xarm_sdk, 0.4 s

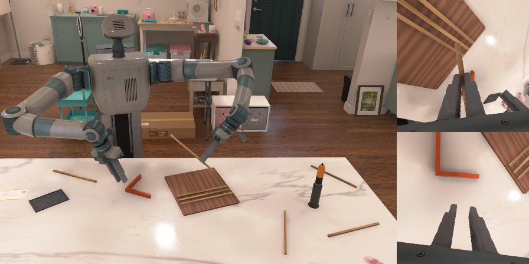R 604 -84 901, 1 34 -94, 71 66 24, 24. L 612 283 943, 1 -63 -78, 75 -51 42, 8. Base. Camera 1899 -187 1775, -84 29 -45, 31 95 3
right.set_servo_cartesian([604.2, -83.7, 900.9, 165.5, -13.8, 136.4])
right.set_gripper_position(159)
left.set_servo_cartesian([611.9, 282.9, 943.0, 151.6, 27.5, 41.7])
left.set_gripper_position(56)
base.move(0.0, 0.0, 0.0)

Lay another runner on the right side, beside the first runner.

right.set_servo_cartesian([569.1, -168.2, 889.6, 178.9, -1.4, 135.0])
left.set_servo_cartesian([600.1, 315.7, 882.8, 173.9, 15.7, 72.6])
left.set_gripper_position(3)
base.move(0.0, -0.1, 0.0)
